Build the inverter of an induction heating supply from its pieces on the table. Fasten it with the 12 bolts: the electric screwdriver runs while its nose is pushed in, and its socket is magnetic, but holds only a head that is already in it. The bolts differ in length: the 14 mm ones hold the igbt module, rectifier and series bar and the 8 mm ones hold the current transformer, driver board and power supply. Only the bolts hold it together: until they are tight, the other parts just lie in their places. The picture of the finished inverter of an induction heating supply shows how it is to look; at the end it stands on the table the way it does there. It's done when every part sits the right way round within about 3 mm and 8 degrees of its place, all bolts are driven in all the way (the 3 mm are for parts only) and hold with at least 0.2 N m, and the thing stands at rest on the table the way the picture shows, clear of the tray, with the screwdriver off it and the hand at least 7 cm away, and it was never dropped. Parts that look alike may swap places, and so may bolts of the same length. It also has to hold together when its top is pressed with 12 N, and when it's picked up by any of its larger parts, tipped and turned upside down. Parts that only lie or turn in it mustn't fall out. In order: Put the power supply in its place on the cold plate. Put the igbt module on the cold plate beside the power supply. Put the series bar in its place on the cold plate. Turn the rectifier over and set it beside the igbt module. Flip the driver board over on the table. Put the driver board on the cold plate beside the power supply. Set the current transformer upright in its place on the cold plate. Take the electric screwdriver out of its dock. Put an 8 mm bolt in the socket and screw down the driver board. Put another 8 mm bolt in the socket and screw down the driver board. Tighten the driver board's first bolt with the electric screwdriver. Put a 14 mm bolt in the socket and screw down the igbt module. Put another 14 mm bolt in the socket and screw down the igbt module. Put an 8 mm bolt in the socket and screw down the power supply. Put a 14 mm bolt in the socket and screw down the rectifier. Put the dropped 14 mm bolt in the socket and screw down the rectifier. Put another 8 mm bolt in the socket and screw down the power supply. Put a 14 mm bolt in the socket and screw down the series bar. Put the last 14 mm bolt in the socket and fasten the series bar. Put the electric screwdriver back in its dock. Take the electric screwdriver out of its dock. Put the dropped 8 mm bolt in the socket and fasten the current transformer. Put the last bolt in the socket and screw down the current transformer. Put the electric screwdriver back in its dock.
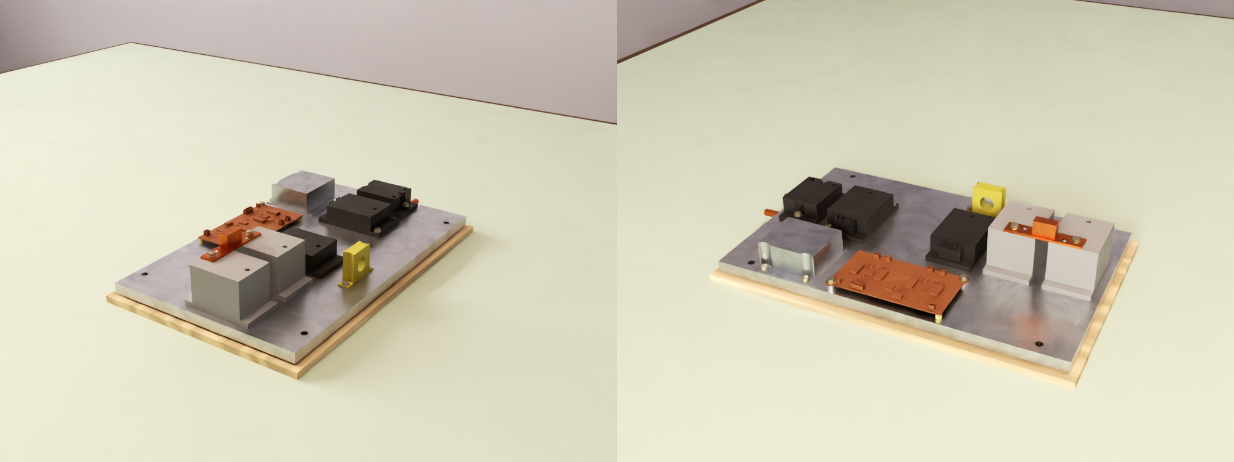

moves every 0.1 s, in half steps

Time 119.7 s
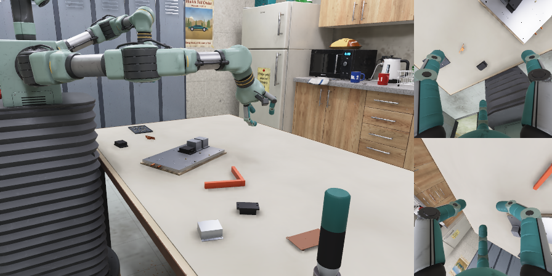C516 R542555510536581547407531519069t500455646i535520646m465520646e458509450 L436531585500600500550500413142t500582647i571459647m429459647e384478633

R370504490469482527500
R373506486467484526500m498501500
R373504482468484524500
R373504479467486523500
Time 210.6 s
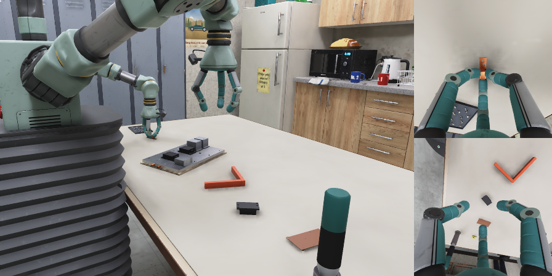C516 R508537449500600500595500532058t500463647i532519647m468519646e487475381 L432603619499600500492499400009t500511648i511494647m487493647e369517605

Lt500496498i495503497m508504497
Lt500495496i493505495m509505496
hold
Lt500495497m506504497
hold
Li494504497
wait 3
Li494505496
hold
hold
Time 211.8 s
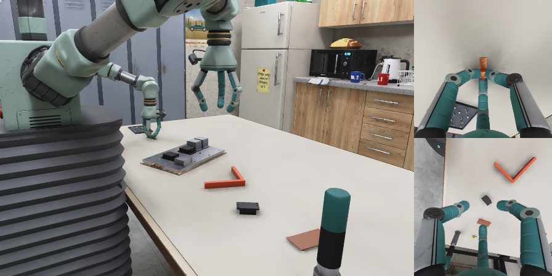C516 R508537449500600500595500532058t500463647i532519647m468519646e487475381 L432604619499600499492499400007t500511646i510494646m490494646e369517605

Li495505497
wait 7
Li494506496
L498496499
L498490499
L498482499
L501470498500498500500m504503497
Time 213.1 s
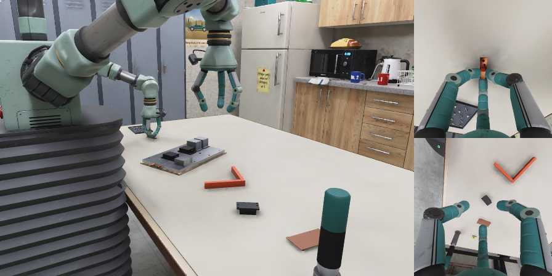C516 R508537449500600500595500532058t500463647i532519647m468519646e487475381 L432602619499600499492499400007t500511646i511495646m490495646e368517605

L502460497502496501500m504503498
L505454493502488501500
L508452489500476500500t501495498
L517454483500462500500t501495498
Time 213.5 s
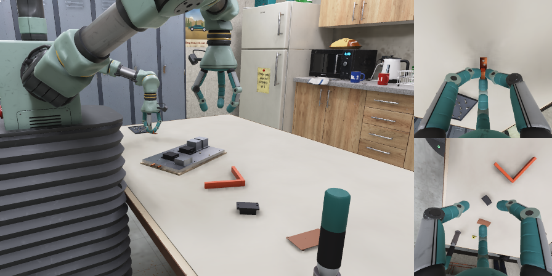C516 R508537449500600500595500532058t500463647i532519647m468519646e487475381 L433597618499600500498500400007t500511646i511495646m490495646e368514605

L524460476500446500500t501494497
L533468470500430500500t501494497
L537476465500418500500t501494497e538490495
Re504498505 L541484463502410501500t501494497
